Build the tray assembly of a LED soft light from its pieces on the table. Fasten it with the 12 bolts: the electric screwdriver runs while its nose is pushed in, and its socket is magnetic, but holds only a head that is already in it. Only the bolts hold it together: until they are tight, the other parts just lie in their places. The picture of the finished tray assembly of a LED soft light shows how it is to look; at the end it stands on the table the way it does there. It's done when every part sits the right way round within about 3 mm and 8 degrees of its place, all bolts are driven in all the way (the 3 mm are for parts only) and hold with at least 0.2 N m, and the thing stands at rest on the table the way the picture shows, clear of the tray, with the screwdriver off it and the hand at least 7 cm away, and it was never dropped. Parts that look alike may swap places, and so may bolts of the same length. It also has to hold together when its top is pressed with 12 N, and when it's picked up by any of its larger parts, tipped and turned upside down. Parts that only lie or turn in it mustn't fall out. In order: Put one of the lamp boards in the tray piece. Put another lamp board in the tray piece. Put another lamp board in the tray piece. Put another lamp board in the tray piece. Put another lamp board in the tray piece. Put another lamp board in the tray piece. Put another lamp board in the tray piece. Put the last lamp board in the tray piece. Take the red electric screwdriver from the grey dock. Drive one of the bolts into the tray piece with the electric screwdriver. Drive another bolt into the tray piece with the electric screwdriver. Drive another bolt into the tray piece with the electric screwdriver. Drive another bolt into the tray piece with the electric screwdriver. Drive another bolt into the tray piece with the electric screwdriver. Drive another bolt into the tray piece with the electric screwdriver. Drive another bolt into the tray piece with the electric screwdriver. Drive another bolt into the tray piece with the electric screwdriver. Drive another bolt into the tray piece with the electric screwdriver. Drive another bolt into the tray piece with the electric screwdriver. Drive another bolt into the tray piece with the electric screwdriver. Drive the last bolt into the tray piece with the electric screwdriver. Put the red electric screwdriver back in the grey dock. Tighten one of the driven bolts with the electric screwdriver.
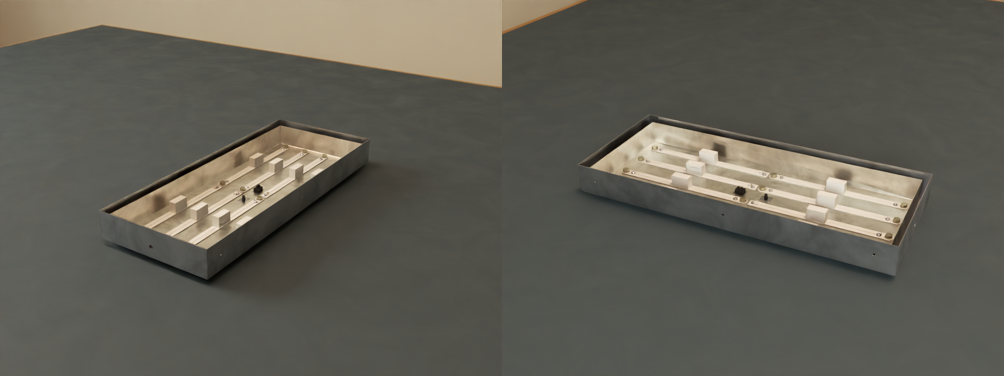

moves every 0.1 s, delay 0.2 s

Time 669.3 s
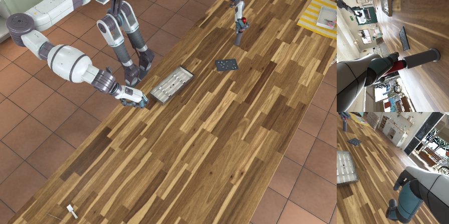C559 R456798440500600500600500492017t525532633i526585635m509555593e334720493 L639826621579541454552497585000t584382599i532423615m507426614e552754753

Lt495497499i500505494m500504494
Lt495498499i500505494m500504494
Li500505494m500503494
L498499501501500501500i500504494m500503494
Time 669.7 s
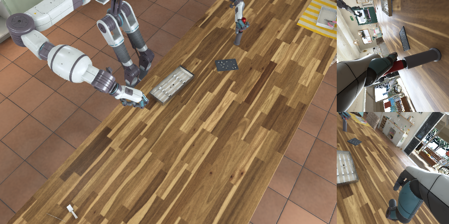C559 R457798440500600500600500492017t525532633i526585635m509555593e334720493 L639827620579541454552497585000t579379597i532427611m507430607e553755752

Lt501500500i500504494m500502494
Lt503501501i500504494m500502494
Lt505502501i500504495m500502494
Lt506504502i500504494m500502494
